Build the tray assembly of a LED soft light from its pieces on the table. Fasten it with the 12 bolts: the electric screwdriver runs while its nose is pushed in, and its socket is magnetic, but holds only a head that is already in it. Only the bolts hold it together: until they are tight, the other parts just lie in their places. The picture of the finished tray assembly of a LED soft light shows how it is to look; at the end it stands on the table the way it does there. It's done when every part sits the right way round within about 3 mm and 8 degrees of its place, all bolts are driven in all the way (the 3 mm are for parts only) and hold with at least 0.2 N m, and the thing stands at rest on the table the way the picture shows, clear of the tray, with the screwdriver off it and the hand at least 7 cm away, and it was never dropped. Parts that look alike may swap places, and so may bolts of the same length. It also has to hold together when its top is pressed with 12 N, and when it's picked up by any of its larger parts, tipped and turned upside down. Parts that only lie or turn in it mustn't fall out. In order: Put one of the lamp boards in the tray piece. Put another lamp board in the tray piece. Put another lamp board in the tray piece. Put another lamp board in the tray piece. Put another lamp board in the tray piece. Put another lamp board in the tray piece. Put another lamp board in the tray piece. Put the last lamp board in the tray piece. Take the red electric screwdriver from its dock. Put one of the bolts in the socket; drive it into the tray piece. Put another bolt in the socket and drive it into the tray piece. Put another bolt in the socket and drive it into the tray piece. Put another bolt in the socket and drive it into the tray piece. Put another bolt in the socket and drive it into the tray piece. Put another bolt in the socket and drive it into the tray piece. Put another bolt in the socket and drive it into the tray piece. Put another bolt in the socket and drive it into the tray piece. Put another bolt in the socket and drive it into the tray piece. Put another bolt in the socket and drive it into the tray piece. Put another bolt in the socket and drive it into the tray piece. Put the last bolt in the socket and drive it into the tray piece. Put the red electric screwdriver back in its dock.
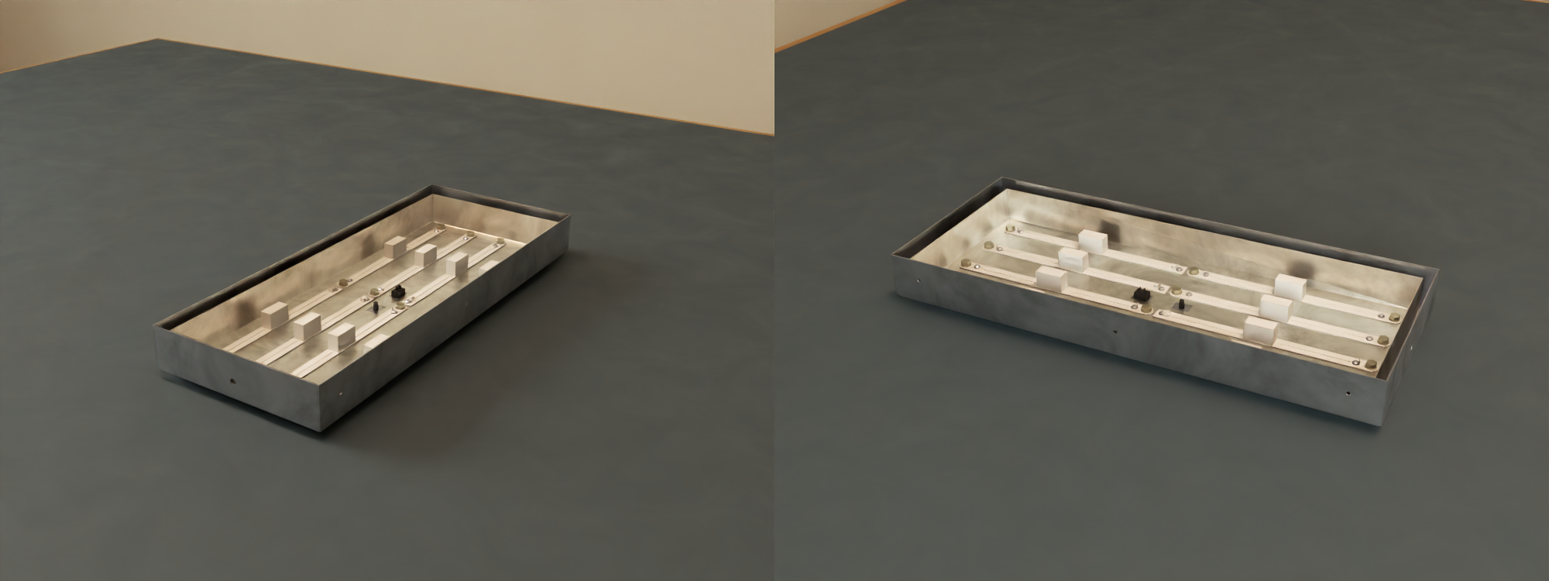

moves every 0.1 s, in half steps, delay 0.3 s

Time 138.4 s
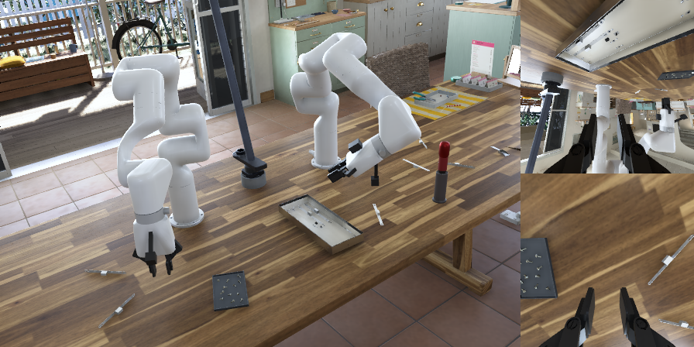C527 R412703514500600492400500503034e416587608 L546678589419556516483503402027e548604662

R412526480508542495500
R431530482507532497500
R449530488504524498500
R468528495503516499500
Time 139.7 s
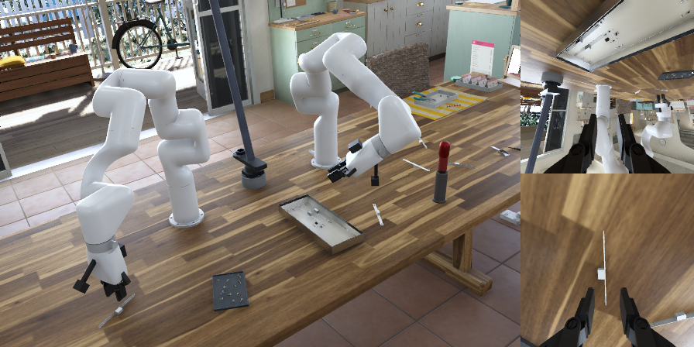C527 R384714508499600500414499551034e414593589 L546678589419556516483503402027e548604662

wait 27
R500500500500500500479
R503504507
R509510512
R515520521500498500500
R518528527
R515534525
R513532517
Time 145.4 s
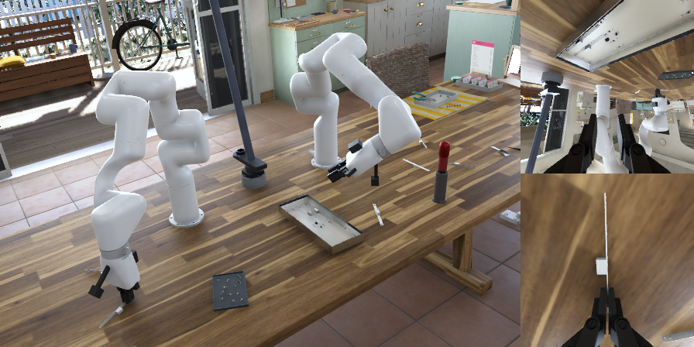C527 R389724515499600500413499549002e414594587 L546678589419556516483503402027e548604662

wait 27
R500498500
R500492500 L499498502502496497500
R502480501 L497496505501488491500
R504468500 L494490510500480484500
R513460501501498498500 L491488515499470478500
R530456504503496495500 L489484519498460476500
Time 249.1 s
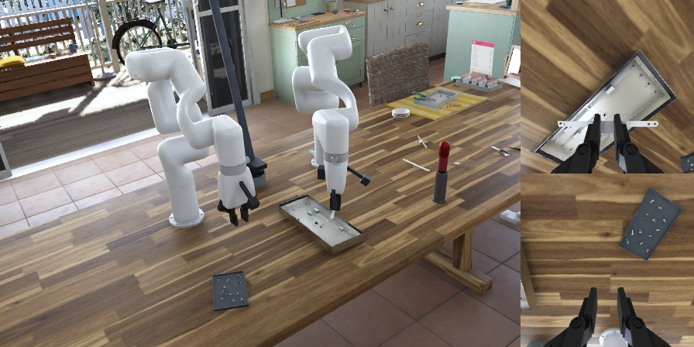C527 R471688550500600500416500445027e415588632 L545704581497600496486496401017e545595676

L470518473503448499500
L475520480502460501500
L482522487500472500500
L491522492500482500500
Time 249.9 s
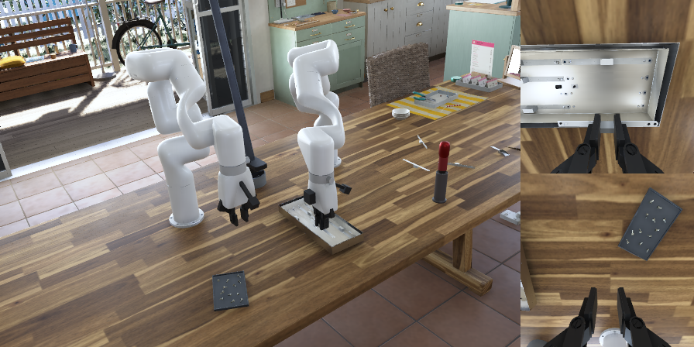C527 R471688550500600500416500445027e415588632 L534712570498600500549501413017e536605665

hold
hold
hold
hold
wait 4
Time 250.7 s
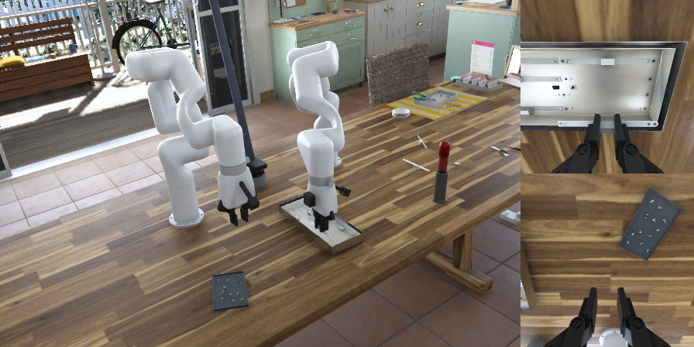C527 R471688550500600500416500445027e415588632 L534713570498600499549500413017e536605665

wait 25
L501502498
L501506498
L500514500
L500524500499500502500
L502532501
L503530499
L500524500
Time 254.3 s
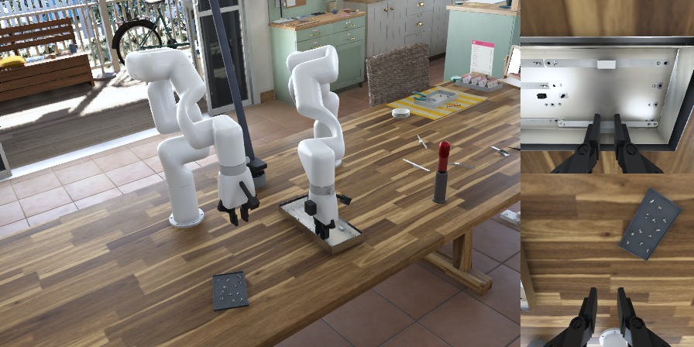C527 R471688550500600500416500445027e415588632 L534722570498600499549501413017e535608662

hold
hold
hold
hold
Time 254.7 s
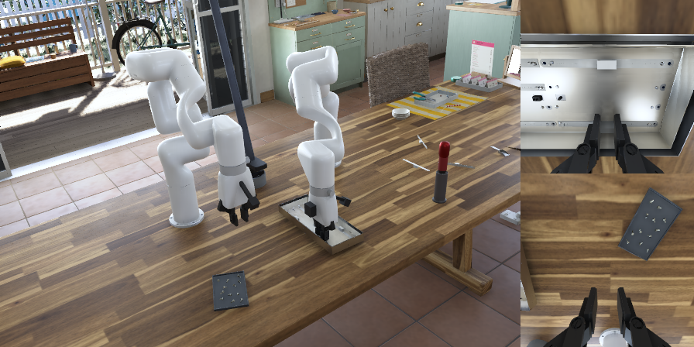C527 R471688550500600500416500445027e415588632 L534722570498600499549500413017e535608662

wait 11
L502502501500500500515
L502502501500500500507
hold
hold
hold
L500496500
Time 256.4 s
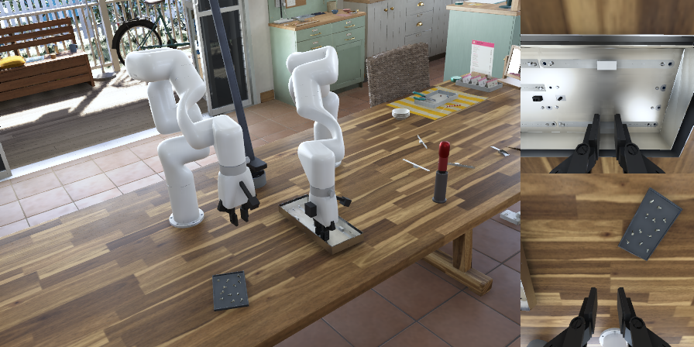C527 R471688550500600500416500445027e415588632 L534723570497600499549500413022e535608662

L500486500
L500470500
L498454499
L498456499
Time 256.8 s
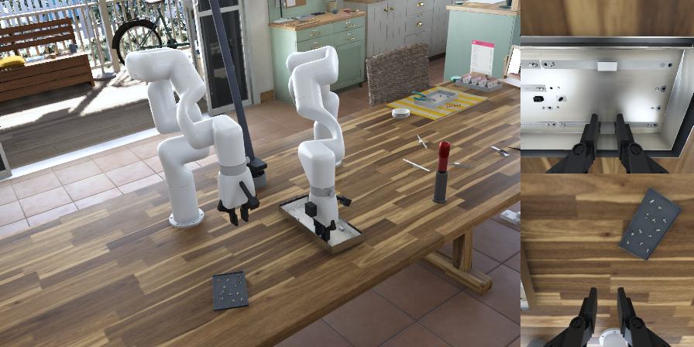C527 R471688550500600500416500445027e415588632 L534722570498600499549500413024e535608662

L499464497
L501480498
hold
hold
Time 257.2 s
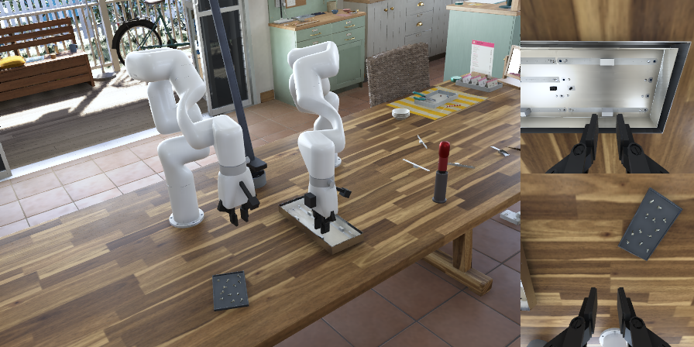C527 R471688550500600500416500445027e415588632 L534713570498600498549500413024e536604665

hold
hold
hold
hold
hold
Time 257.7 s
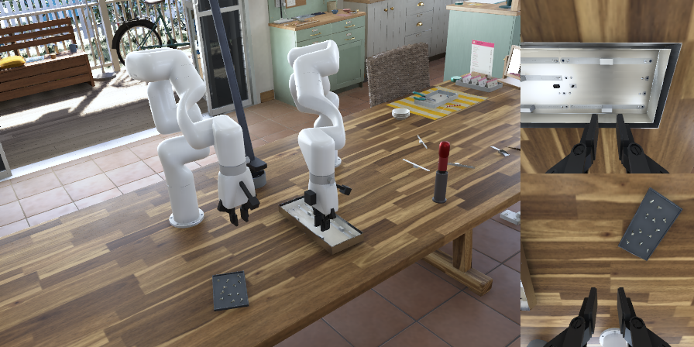C527 R471688550500600500416500445027e415588632 L534712570498600499549500413024e537604666

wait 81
L500500500500500500510
L504498505500502500500
L510496511500504500500
L522492522502506501500
L535488535502512501500
L547480549502516504500
L555476564502520504500
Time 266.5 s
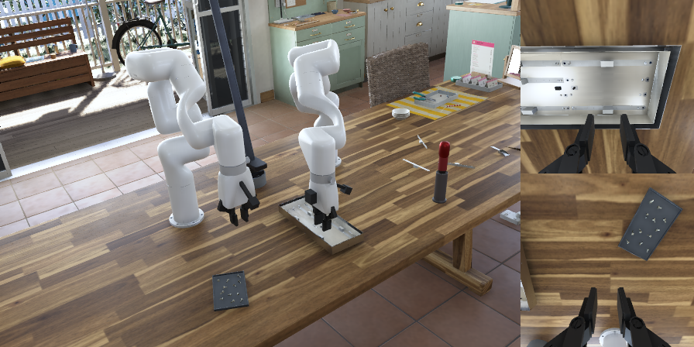C527 R471688550500600500416500445027e415588632 L535711571497600499547500412034e538602667

L564472571501522505500
L562472572503524507500
L568470573504524505500
L568470573504524505500
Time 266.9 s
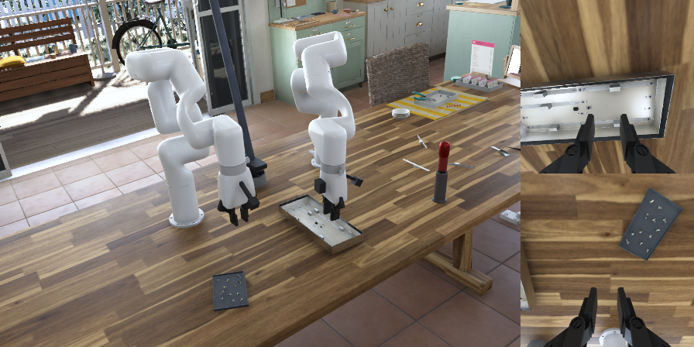C527 R471688550500600500416500445027e415588632 L546707583495600500536502407034e546595678

L572470574503524507500
L571474568503524507500
L574478570504522505500
L575480573504520505500
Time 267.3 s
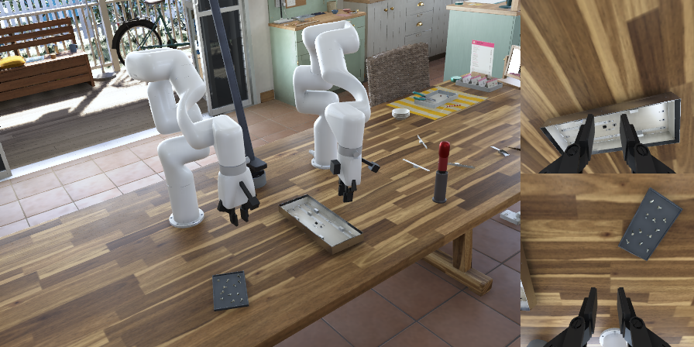C527 R471688550500600500416500445027e415588632 L561700599491600503518505402034e555589692

L573486572503516502500
L574496570503512502500
L572508567504508500500e521500536
L576514567505504499500
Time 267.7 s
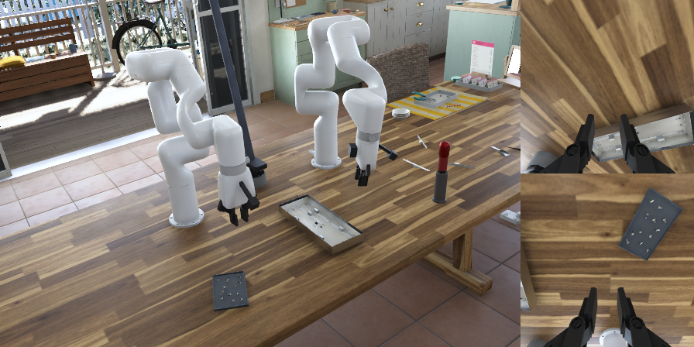C527 R471688550500600500416500445027e415588632 L577696615488599507501507400034e561587705

L575518566507504497500
L575518566507502497500
L579518566507500497500
L582518566505502496500
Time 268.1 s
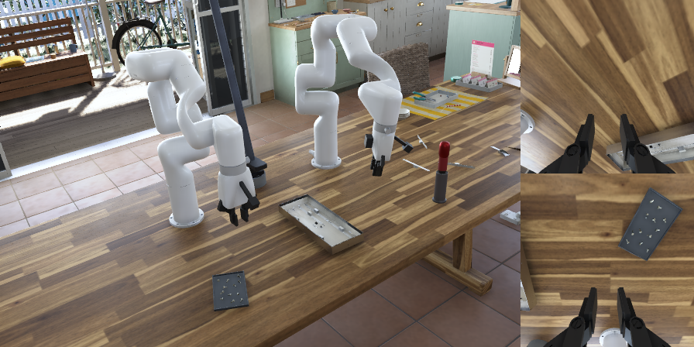C527 R471688550500600500416500445027e415588632 L593698629488599510495510401034e564587711

L584520567505502496500
L580520565507502497500
L579518566
L579518566504502498500
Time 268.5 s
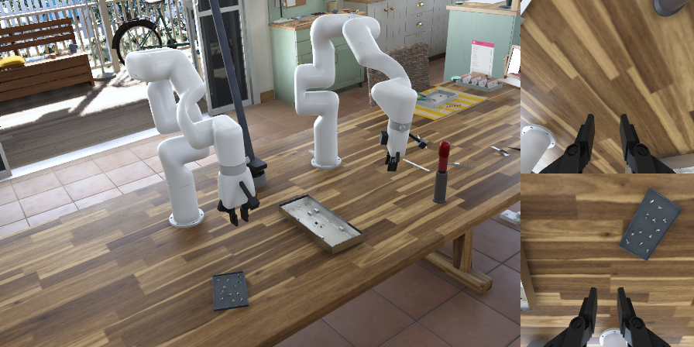C527 R471688550500600500416500445027e415588632 L610702644490599514494513401034e565587712

L582518566504504498500
L581516560502506497500
L584512555498510496500
L589510549495518497500
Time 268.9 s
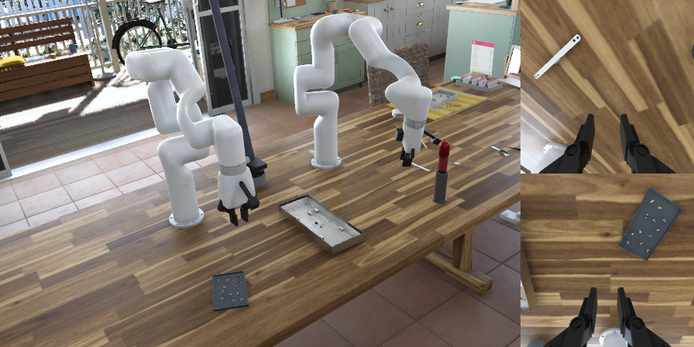C527 R471688550500600500416500445027e415588632 L627706658492598518493517402034e566588705

L591504543489524498500e515514437
L594500538487528499500
L595498536485530498500
L598502535485532498500
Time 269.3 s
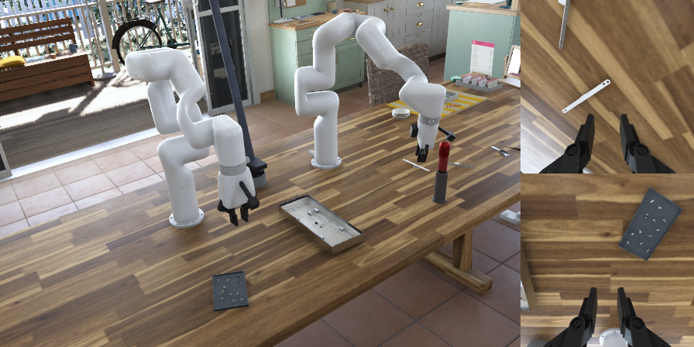C527 R471688550500600500416500445027e415588632 L646708670495599516483515403034e568590693

L587506534486528496500
L572512524488524497500
L552518518490518497500
L538520511493512496500
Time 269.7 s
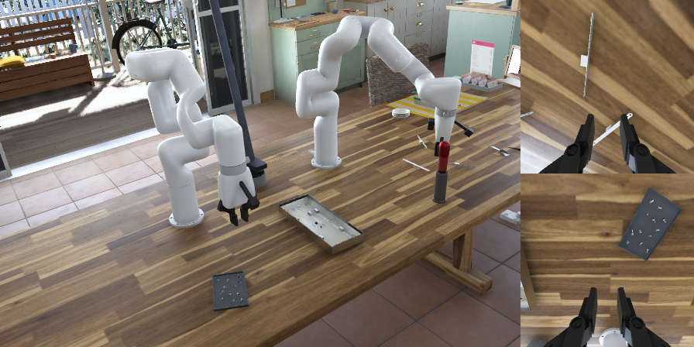C527 R471688550500600500416500445027e415588632 L664708677497600508464506407034e575594685

L519518507497506498500
L506514501
L501508498
L498504499
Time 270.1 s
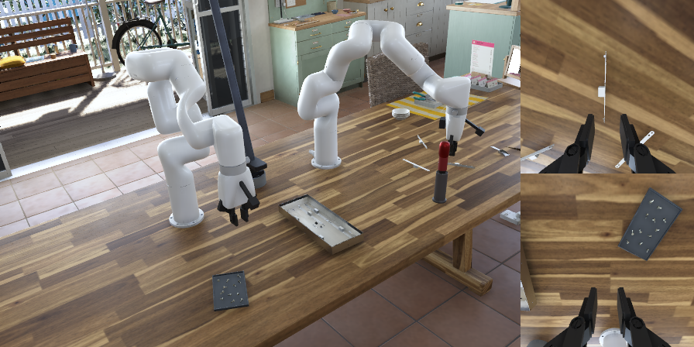C527 R471688550500600500416500445027e415588632 L677712682500600501451500413034e586599682

hold
hold
hold
L500500500
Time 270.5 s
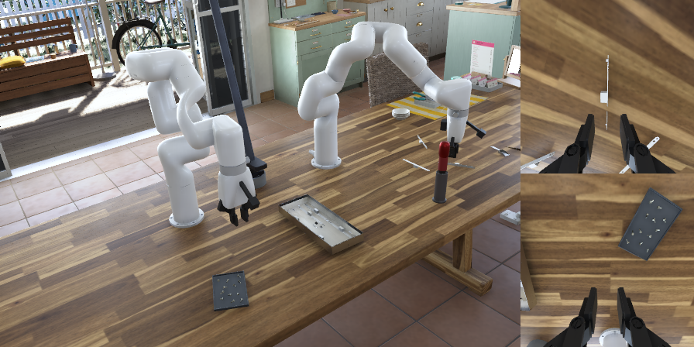C527 R471688550500600500416500445027e415588632 L678714682500600500451500413034e586600682

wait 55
L499502502500500500479
L495506504
L486512508500502500500
L479522511
L476530513
L479534511
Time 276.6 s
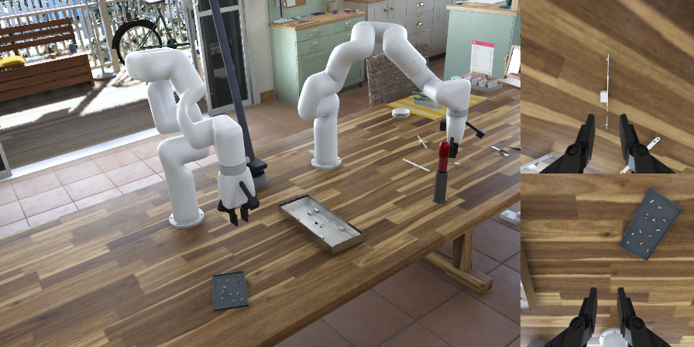C527 R471688550500600500416500445027e415588632 L677714682500600500451500413029e586600682

L488530509
L493524503500502500500
L498516503
L500508500
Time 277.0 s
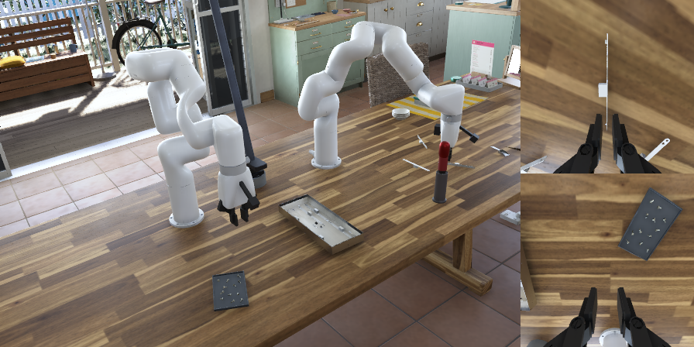C527 R471688550500600500416500445027e415588632 L673721685500600500450500414013e587600682

L500506500
hold
hold
L500498500500500500487
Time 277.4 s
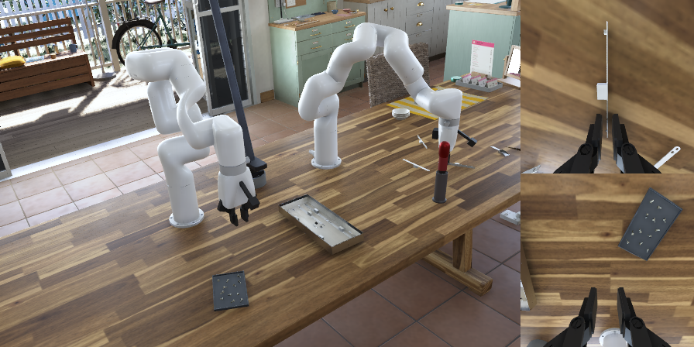C527 R471688550500600500416500445027e415588632 L672724685500600500449500414013e588601681

hold
hold
hold
hold
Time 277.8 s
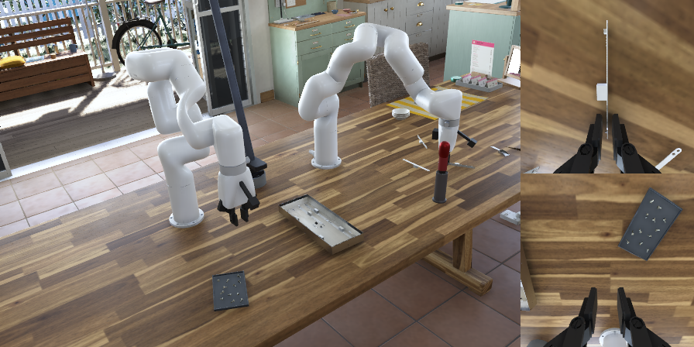C527 R471688550500600500416500445027e415588632 L672724685500600500449500414013e588601681

hold
hold
hold
hold
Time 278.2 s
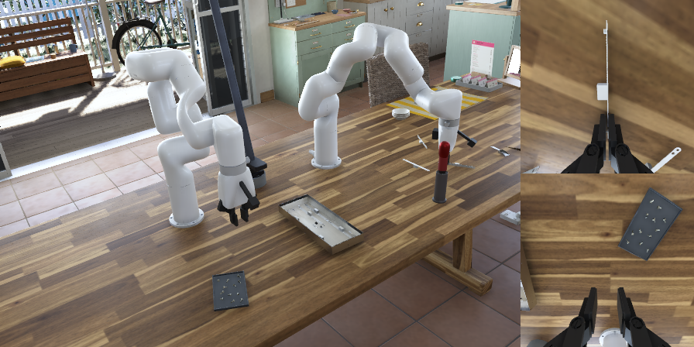C527 R471688550500600500416500445027e415588632 L672724685500600500449500414003e588601681

hold
hold
hold
hold
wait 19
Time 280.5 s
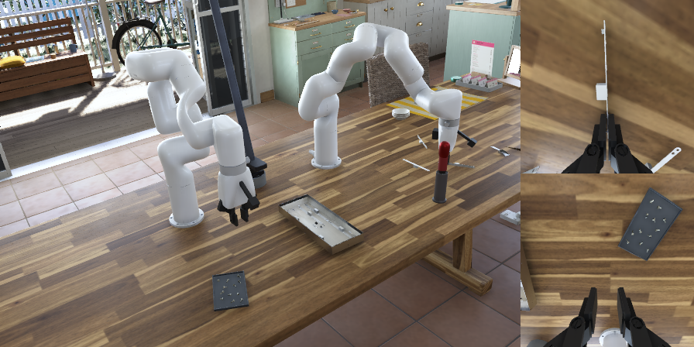C527 R471688550500600500416500445027e415588632 L672724685500600500449500414002e588601681

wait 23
R502500501500502500500 L500498500
R507498504501506498500 L500492500
R514496508503510495500 L501484498
R526492515507518488500e502502508 L499472497500498500500
R538490525511526481500 L492462493499494502500
R552486534514532473500 L480456486498488503500
R562484540518536466500 L464456474495482504500
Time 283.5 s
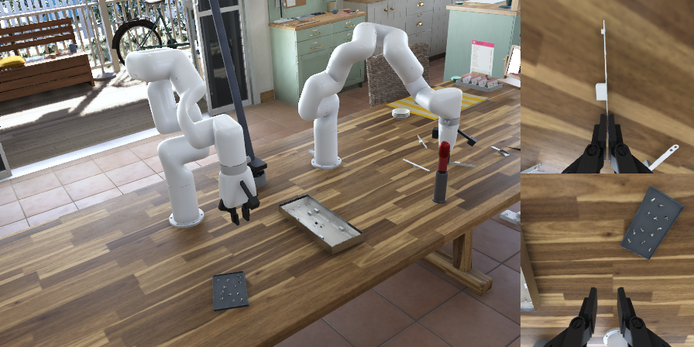C527 R473688552503600501413503450027e415588633 L672722685500600500449500414002e586599682

R566482542521538466500 L448462462493472508500
R569482544525540466500 L435470454491464511500
R568486543529540471500 L425478446492462514500
R566488542535544477500 L420478443491460515500
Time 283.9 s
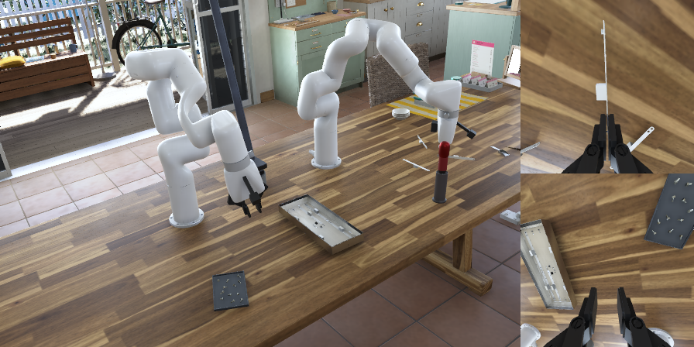C527 R485685559525596509407526475027e413589636 L666712681498600497459497409002e578593688

R566484542543548484500 L416476442491460515500
R568484543547550491500 L415474444490458517500
R566484542552550499500 L417476443490458517500
R563484543555550505500 L417478443491460518500
